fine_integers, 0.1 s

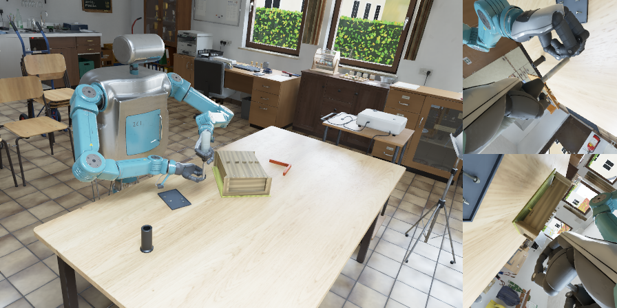R 496 25 132, 97 14 -20, -14 99 2, 0, tips 17 39 106, 19 52 108, 7 44 66. L 548 13 251, 95 -15 -28, 23 93 30, 0, tips 37 -65 102, 19 -34 72, 5 -34 71. Base. Camera 1308 -997 841, -51 76 -40, 80 59 10
49558,2546,13221,-1041,17715,1206,0,1707,3928,10595,1917,5158,10762,686,4434,6640,54835,1262,25069,4291,18084,1118,0,3674,-6519,10194,1949,-3433,7228,546,-3433,7099,0,0,0

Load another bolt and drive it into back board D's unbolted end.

49528,2533,13149,-1046,17723,1205,0,1801,4078,10590,1962,4848,10562,683,4442,6641,54820,1254,26041,4304,18167,1101,0,3373,-6905,9989,2216,-4435,5531,619,-4234,5398,1,-21,-2
